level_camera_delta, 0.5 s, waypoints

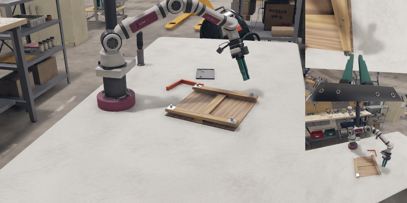R 398 568 1485, 27 90 -34, 58 13 80, 14. Camera 1419, -1 41 91, 100 4 0

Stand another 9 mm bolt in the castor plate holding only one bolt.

R492498560471442513508
